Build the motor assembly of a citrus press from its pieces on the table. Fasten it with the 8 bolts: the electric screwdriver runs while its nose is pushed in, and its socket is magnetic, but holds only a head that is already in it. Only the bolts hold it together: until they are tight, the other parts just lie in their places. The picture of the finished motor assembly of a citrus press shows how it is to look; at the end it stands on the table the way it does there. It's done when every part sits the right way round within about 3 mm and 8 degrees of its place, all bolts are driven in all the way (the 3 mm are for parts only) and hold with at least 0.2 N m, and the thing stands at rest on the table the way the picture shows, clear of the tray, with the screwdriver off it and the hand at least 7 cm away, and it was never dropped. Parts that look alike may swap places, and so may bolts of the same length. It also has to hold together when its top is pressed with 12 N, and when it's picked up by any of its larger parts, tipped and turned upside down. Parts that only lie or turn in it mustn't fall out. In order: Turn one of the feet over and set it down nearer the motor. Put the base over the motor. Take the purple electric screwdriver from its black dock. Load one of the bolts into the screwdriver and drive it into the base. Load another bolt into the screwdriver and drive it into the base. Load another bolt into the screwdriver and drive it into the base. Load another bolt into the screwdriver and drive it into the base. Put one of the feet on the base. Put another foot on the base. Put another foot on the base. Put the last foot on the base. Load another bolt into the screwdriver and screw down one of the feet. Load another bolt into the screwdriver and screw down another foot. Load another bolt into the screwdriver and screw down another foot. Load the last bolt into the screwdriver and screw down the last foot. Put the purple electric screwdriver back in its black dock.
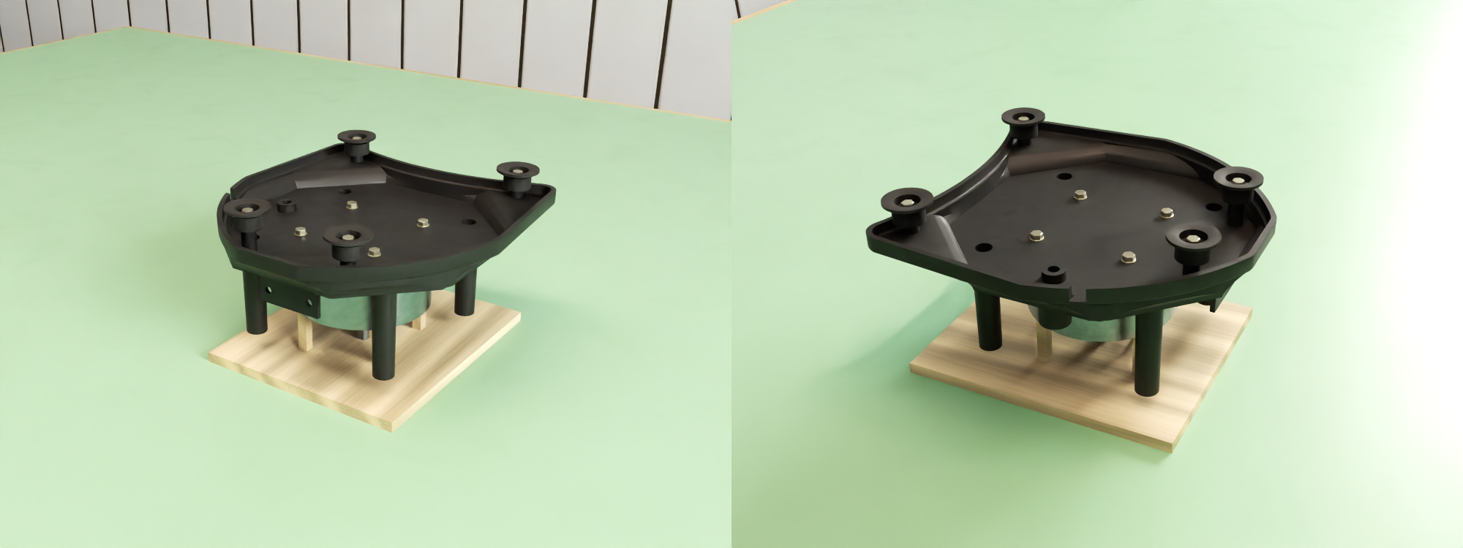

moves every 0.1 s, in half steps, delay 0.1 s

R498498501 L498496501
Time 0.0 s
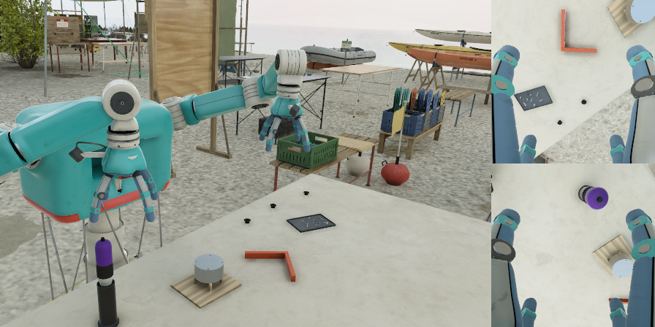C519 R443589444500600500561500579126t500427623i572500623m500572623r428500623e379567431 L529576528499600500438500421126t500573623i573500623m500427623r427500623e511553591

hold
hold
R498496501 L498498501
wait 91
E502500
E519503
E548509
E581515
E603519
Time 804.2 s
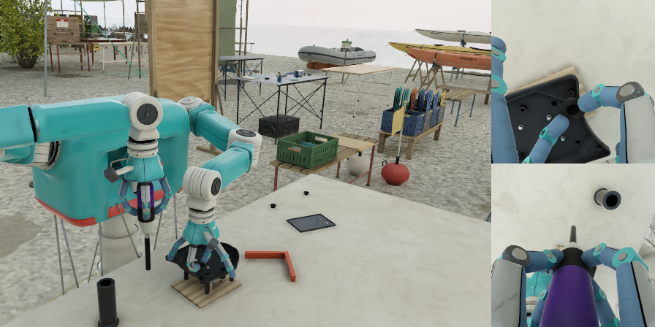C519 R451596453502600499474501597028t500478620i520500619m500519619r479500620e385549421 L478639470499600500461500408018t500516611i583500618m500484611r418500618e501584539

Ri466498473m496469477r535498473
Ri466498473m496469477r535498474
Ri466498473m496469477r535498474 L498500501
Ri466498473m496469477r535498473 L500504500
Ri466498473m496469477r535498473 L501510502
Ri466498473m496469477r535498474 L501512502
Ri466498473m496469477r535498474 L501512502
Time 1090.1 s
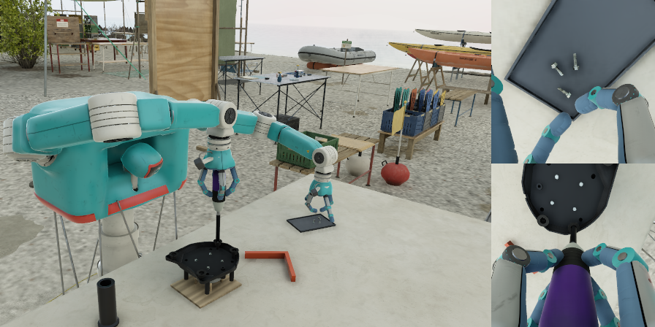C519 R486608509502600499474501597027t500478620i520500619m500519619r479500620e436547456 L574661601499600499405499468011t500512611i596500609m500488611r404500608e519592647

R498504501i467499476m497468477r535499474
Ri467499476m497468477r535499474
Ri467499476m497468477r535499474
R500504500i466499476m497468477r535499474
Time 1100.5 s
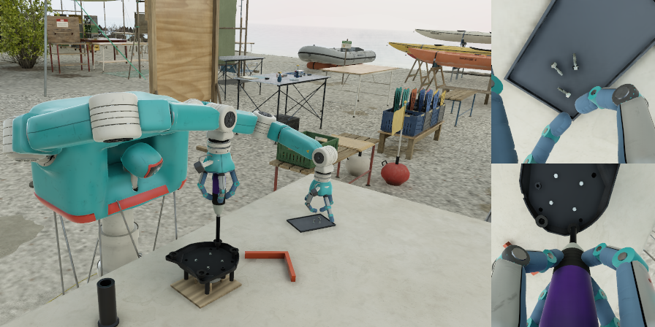C519 R486610509502600499474501597027t500478620i520500619m500519619r479500619e436547457 L573661601499600499405499468011t500512611i596500609m500488611r404500608e519592647

Ri467499476m497468476r535499473
Ri467499476m497468476r535499473
Ri467499476m497468476r535499473
Ri467499476m497468476r535499473
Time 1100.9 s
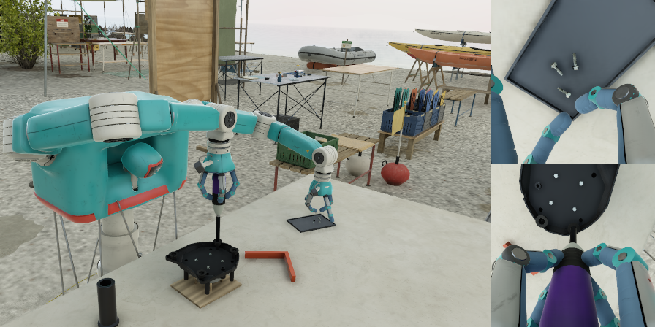C519 R486610509502600499474501597027t500478620i520500619m500519619r479500619e436547457 L573661601499600499405499468011t500512611i596500609m500488611r404500608e519592647

Ri467499476m497468476r535499473
Ri467499476m497468476r535499473
Ri467499476m497468476r535499473
Ri467499476m497468476r535499473
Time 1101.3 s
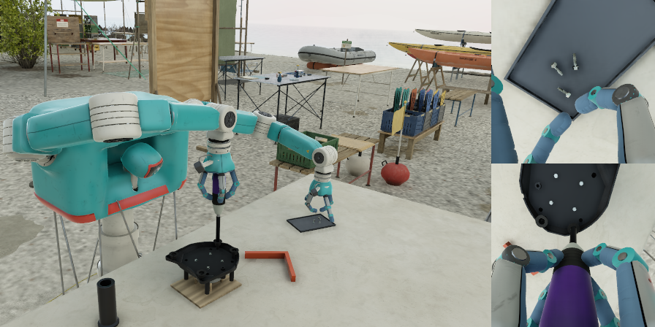C519 R486610509502600499474501597027t500478620i520500619m500519619r479500619e436547457 L573661601499600499405499468011t500512611i596500609m500488611r404500608e519592647

Ri467499476m497468476r535499473
Ri467499476m497468476r535499473
Ri467499476m497468476r535499473
Ri467499476m497468476r535499473
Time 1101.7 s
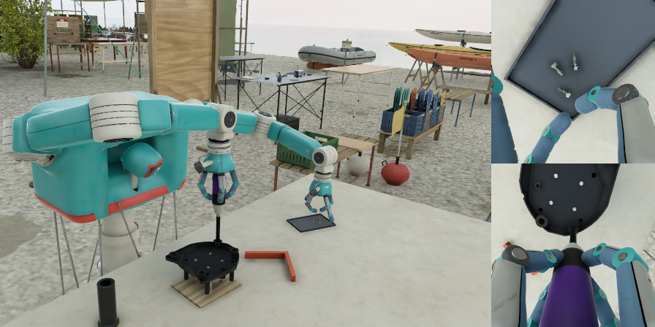C519 R486610509502600499474501597027t500478620i520500619m500519619r479500619e436547457 L573661601499600499405499468011t500512611i596500609m500488611r404500608e519592647

Ri467499476m497468476r535499473
Ri467499476m497468476r535499473
Ri467499476m497468476r535499473
Ri467499476m497468476r535499473
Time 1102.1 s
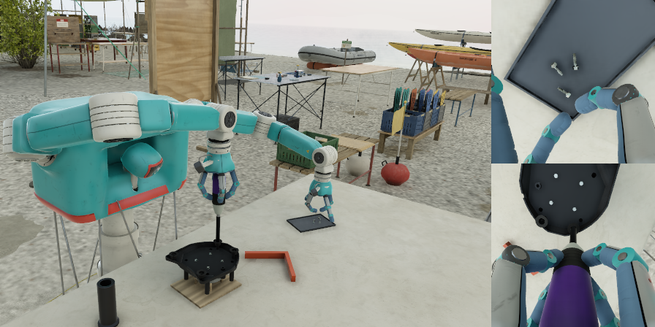C519 R486610509502600499474501597027t500478620i520500619m500519619r479500619e436547457 L573661601499600499405499468011t500512611i596500609m500488611r404500608e519592647

Ri467499476m497468476r535499473
Ri467499476m497468476r535499473
Ri467499476m497468476r535499473
Ri467499476m497468476r535499473
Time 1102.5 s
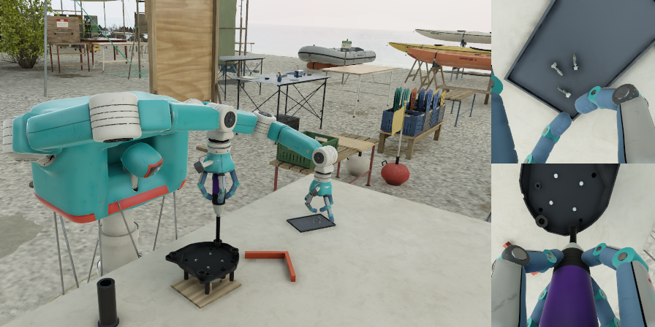C519 R486610509502600499474501597027t500478620i520500619m500519619r479500619e436547457 L573661601499600499405499468011t500512611i596500609m500488611r404500608e519592647

Ri467499476m497468476r535499473
Ri467499476m497468476r535499473
Ri467499476m497468476r535499473
Ri467499476m497468476r535499473
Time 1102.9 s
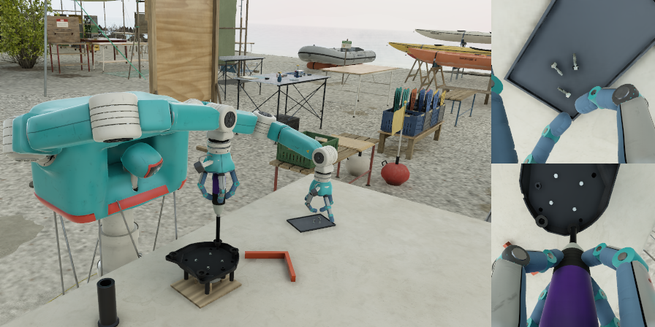C519 R486610509502600499474501597027t500478620i520500619m500519619r479500619e436547457 L573661601499600499405499468011t500512611i596500609m500488611r404500608e519592647

Ri467499476m497468476r535499473
Ri467499476m497468476r535499473
Ri467499476m497468476r535499473
Ri467499476m497468476r535499473
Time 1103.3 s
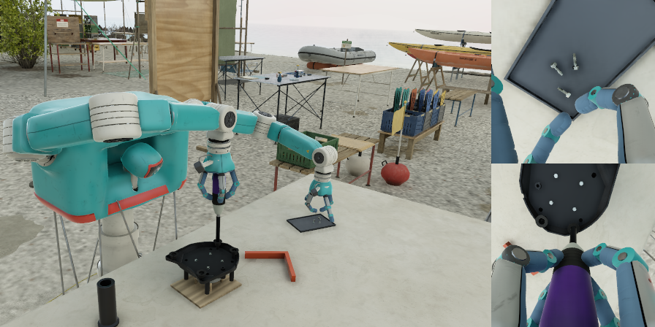C519 R486610509502600499474501597027t500478620i520500619m500519619r479500619e436547457 L573661601499600499405499468011t500512611i596500609m500488611r404500608e519592647

Ri467499476m497468476r535499473
Ri467499476m497468476r535499473
Ri467499476m497468476r535499473
Ri467499476m497468476r535499473
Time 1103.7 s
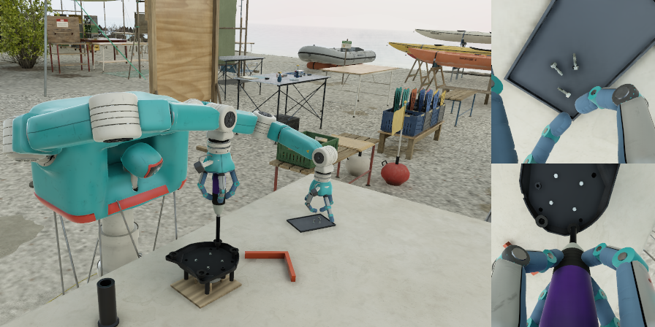C519 R486610509502600499474501597027t500478620i520500619m500519619r479500619e436547457 L573661601499600499405499468011t500512611i596500609m500488611r404500608e519592647

Ri467499476m497468476r535499473
Ri467499476m497468476r535499473
Ri467499476m497468476r535499473
Ri467499476m497468476r535499473
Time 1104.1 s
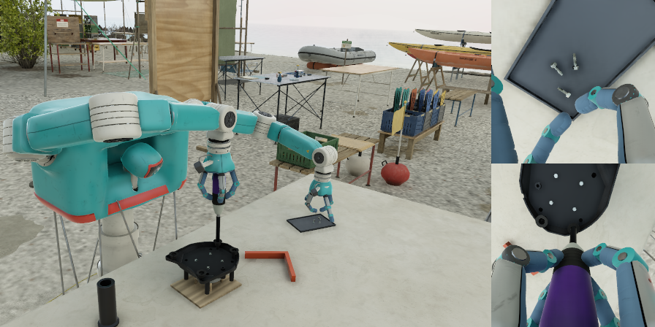C519 R486610509502600499474501597027t500478620i520500619m500519619r479500619e436547457 L573661601499600499405499468011t500512611i596500609m500488611r404500608e519592647

Ri467499476m497468476r535499473
Ri467499476m497468476r535499473
Ri467499476m497468476r535499473
Ri467499476m497468476r535499473
